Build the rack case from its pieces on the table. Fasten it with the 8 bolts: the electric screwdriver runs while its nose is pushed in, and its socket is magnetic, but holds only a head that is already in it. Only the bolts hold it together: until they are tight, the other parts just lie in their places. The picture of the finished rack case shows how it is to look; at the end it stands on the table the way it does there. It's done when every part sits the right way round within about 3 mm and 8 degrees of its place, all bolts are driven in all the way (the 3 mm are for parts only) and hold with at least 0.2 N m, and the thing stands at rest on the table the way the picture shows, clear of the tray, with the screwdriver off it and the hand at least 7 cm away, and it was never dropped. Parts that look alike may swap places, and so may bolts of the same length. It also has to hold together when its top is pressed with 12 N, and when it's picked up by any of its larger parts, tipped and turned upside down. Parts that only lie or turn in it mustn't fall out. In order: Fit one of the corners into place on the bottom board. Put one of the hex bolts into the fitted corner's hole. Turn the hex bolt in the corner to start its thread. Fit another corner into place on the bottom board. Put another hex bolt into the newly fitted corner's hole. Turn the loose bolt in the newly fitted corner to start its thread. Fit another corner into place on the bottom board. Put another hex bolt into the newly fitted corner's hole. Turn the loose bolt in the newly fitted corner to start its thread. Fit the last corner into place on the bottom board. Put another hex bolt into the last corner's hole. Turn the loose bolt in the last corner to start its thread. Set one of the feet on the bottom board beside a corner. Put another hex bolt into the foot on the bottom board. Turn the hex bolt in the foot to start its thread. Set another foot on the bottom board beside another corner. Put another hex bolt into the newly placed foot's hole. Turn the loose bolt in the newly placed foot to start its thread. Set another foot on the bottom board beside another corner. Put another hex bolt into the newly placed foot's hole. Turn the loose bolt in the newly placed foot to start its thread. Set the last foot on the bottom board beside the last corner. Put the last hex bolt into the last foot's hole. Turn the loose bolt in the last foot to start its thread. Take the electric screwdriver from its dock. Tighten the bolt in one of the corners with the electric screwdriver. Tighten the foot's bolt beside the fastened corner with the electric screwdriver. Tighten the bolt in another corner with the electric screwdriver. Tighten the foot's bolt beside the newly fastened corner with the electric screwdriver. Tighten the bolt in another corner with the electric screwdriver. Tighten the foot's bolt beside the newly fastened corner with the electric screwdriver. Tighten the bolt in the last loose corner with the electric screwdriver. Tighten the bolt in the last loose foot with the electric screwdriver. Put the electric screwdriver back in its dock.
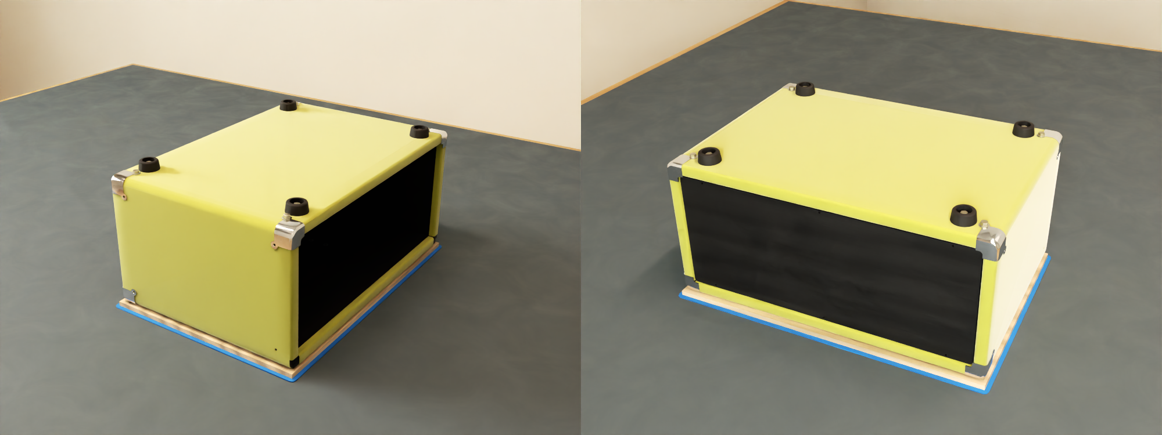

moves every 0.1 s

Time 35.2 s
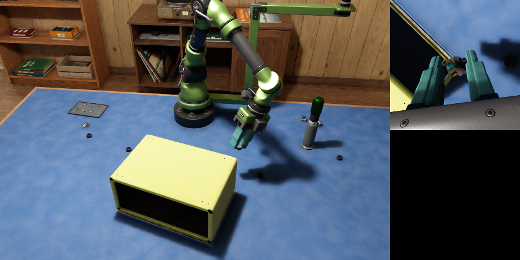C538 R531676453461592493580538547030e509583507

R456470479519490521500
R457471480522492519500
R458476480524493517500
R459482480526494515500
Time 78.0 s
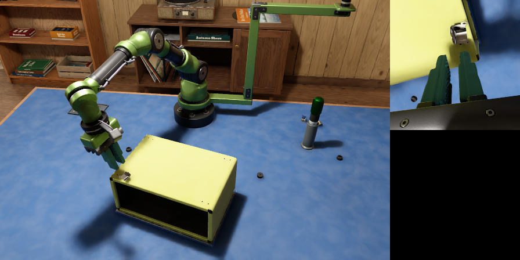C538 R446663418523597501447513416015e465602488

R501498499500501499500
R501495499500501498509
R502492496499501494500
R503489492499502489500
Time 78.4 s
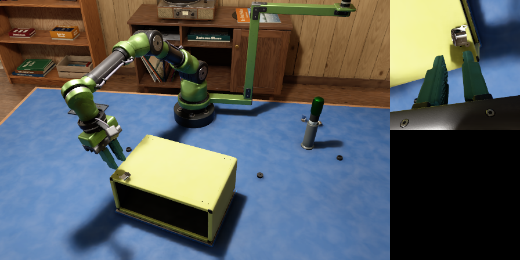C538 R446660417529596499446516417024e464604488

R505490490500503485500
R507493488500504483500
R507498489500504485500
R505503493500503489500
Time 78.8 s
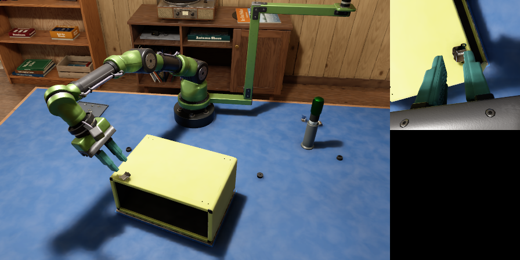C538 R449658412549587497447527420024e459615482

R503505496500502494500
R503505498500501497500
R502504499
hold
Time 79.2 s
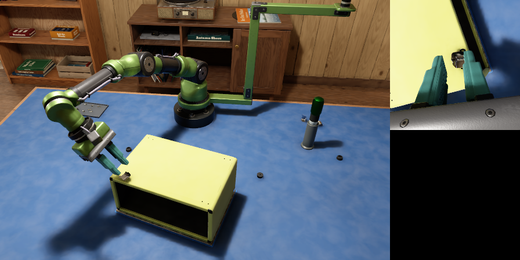C538 R450660411553585496447530421024e458618481

hold
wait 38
R502503499499498500500
R504508499499496500500
R505511500499495500500
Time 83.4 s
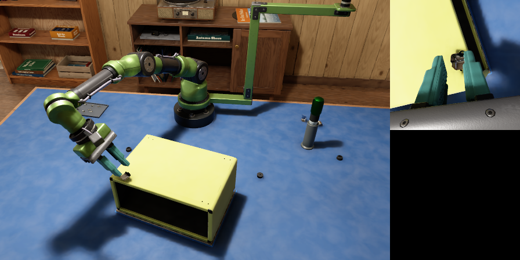C538 R451662411553585497449529419024e458618481

R505511500500495500500
R504510500500496500500
R504510500
R503506500
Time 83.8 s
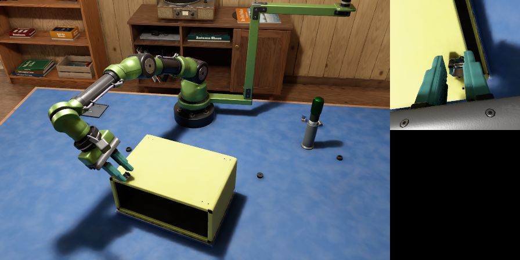C538 R453666411553585500454529416024e458619480

hold
hold
R499500500500500500491
hold
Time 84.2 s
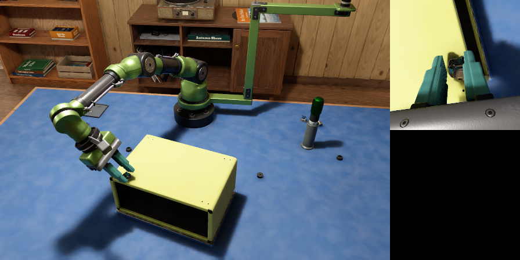C538 R453667411553585500454529416024e458618480

hold
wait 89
R500500500500500500507
hold
hold
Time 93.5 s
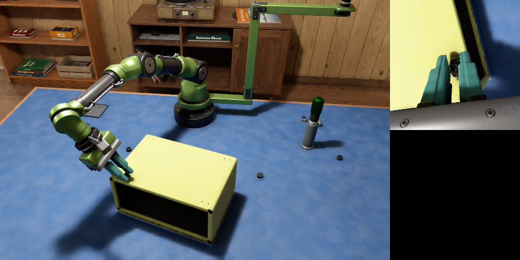C538 R453667411553585500454529416015e458618480

hold
hold
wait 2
R500498500
R499496500
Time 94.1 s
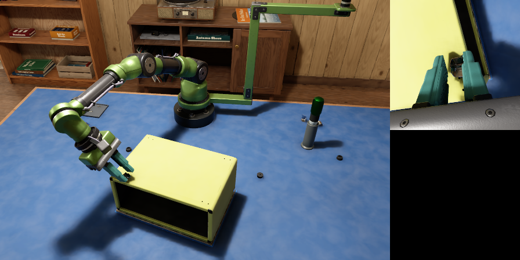C538 R453666411553585500454529416022e458618480

R498493500
R498492500500500500512
R499490501
R500488502
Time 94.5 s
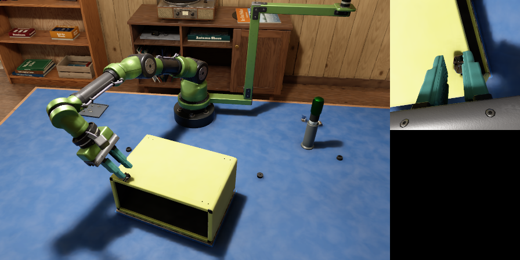C538 R452662411553585500454529416025e458619480

R500488502
R501490502
R501494501
hold
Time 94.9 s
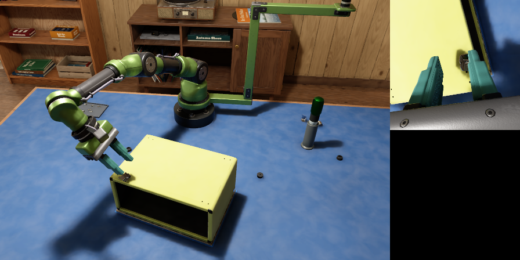C538 R453659412553585499454529416034e459618480

hold
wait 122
R500499500
R500497500501500501500
R501496500502499504496
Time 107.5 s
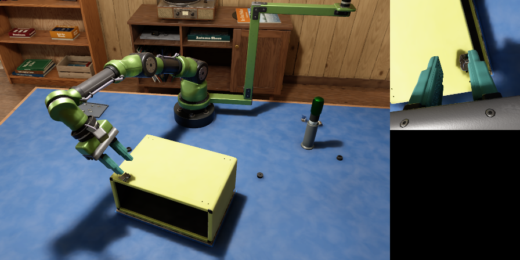C538 R452658412553585500453529416034e459618480

R503495501504498510500
R503494502506497517500
R504497501509496523506
R504500500510496527500
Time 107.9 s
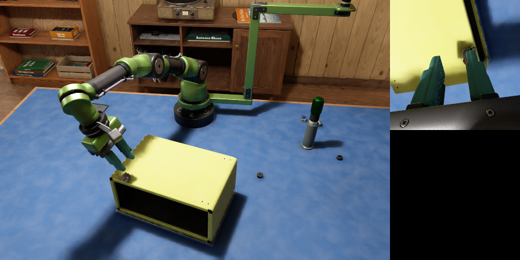C538 R453656412536593508451526417030e467617476

R504503500510495529500
R502503499509495530500
R501503496509495531500
R501502494508495531500
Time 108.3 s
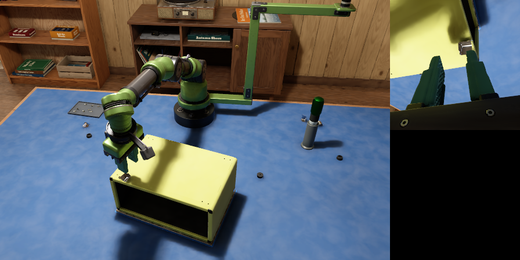C538 R455657412487596526447515416030e481617471

R502504493507495530500
R501505494505496527500
R501507496503497520500
R500507497502497513500
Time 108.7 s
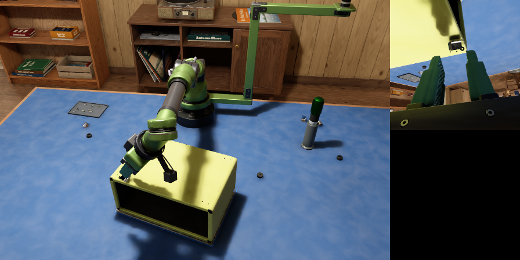C538 R455659409450581531449502414030e493619468

R499506499502498507500
R498504500501500503500
hold
hold
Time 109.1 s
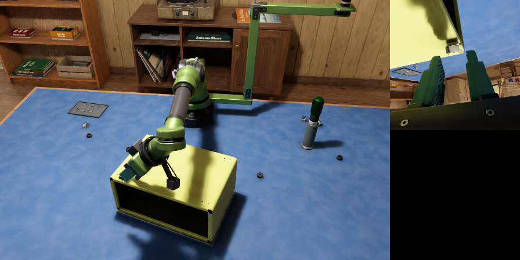C538 R455661409444576532450500413030e495620467

hold
hold
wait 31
R499502501499499499500
R496509503497499495500e490483509
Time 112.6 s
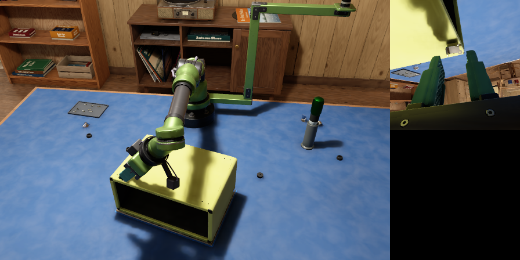C538 R454661409445578531451500413030e495619468

R495515504495499492500
R496514503
R497510501
R498505500
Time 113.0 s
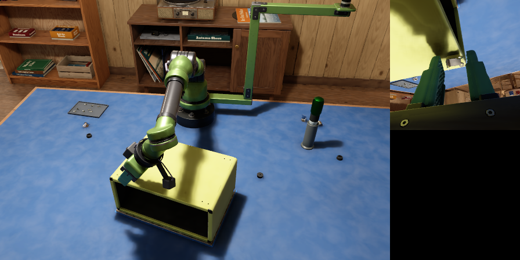C538 R452667410450582527452499412030e491613471

R499502501
R500501501500499500489
R499500500
R499499500500500500500
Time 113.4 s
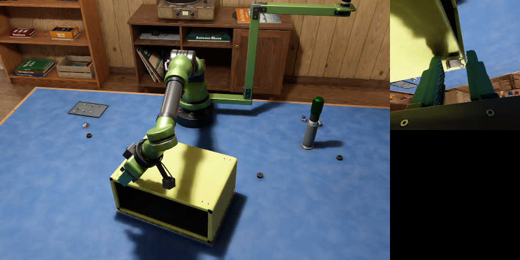C538 R452667410449582527452499412030e491613472

R500500500
hold
hold
hold
hold
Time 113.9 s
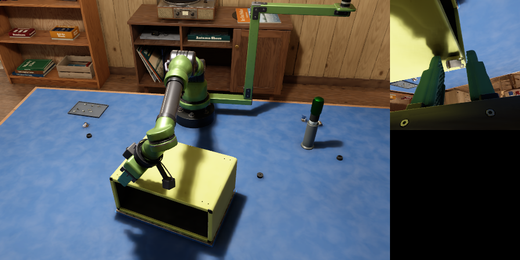C538 R452667410450582527452500412025e491613471

hold
hold
hold
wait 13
R500499500
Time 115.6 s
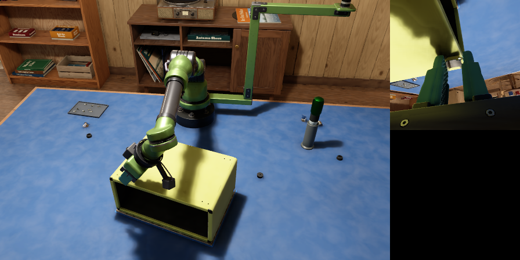C538 R452667410450582527452500412022e491613471

R500496501500500499500
R500492502501500498500
R500489507503500493500
R502487512505499487500
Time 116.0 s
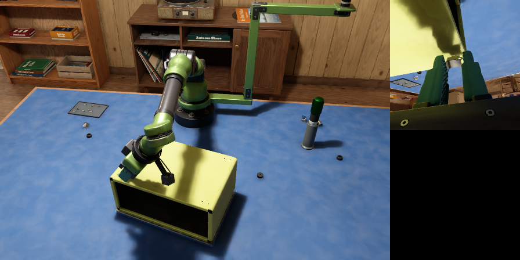C538 R452664412454584529452504412022e490612472

R505489520507499479500
R508492526508500472500
R511495529507500468500
R515497528505501466500
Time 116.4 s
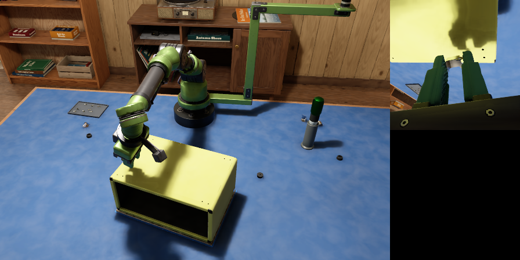C538 R456661422488592537460529413022e482608476

R517497525502502466500
R519497522499503466500
R520497518496504466500
R519497514493505467500e474490522
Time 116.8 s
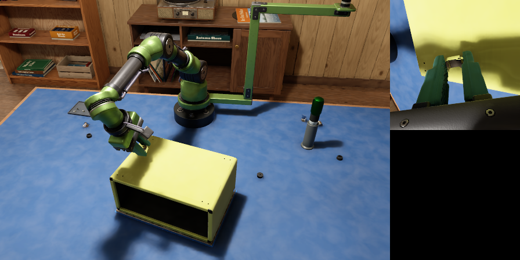C538 R464659431536587534476544414022e471603484

R518498509491507469500
R516498506489510471500
R513498502486511472500
R508498498485513474500
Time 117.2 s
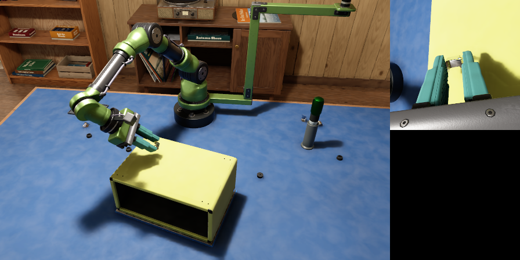C538 R471659434574567513483537409022e463599493

R503499495484515476500
R499498493482517478500
R493497492481518480500
R486497491481520482500
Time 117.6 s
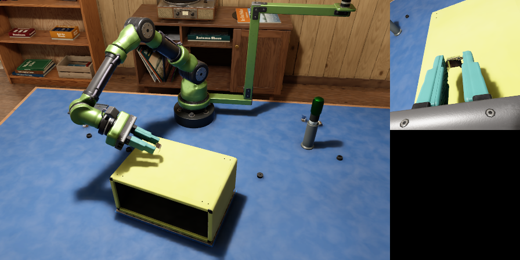C538 R471658431590538478470519407022e456598501

R480498491482522485500
R476499492483523487500
R475503494485522490500
R476508496487520492500
